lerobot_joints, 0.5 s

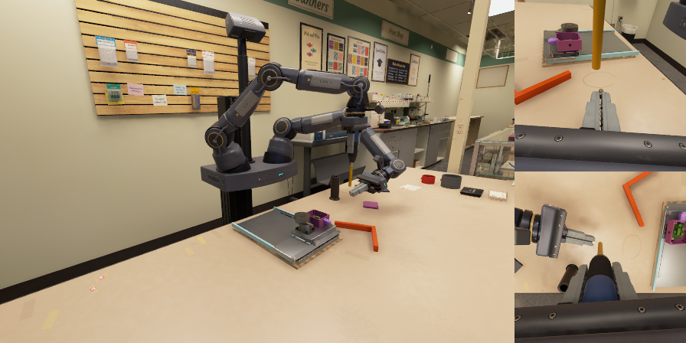R joints -39 60 -2 53 -14 80 36, 521 116 1023, -1 -1 -100, 10 -100 1, 32. L joints 23 71 7 61 29 85 45, 518 144 843, -29 -89 -35, -95 30 0, 2. Torso joints 529. Base. Camera 997 -693 1163, -78 58 -24, 60 80 -4
{"right_j1.pos": -38.5, "right_j2.pos": 59.9, "right_j3.pos": -2.0, "right_j4.pos": 52.8, "right_j5.pos": -14.2, "right_j6.pos": 80.4, "right_j7.pos": 35.8, "right_grip.pos": 29, "left_j1.pos": 23.3, "left_j2.pos": 71.3, "left_j3.pos": 7.2, "left_j4.pos": 61.0, "left_j5.pos": 29.5, "left_j6.pos": 85.0, "left_j7.pos": 44.6, "left_grip.pos": 2, "t1.pos": 529.2, "forward.pos": 0.0, "left.pos": 0.0, "turn_left.pos": 0.0}

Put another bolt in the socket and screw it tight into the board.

{"right_j1.pos": -38.5, "right_j2.pos": 59.8, "right_j3.pos": -1.9, "right_j4.pos": 52.8, "right_j5.pos": -14.2, "right_j6.pos": 80.5, "right_j7.pos": 35.8, "right_grip.pos": 20, "left_j1.pos": 23.7, "left_j2.pos": 76.4, "left_j3.pos": 9.8, "left_j4.pos": 56.5, "left_j5.pos": 32.2, "left_j6.pos": 89.0, "left_j7.pos": 45.1, "left_grip.pos": 0, "t1.pos": 529.3, "forward.pos": -0.1, "left.pos": 0.1, "turn_left.pos": 0.0}
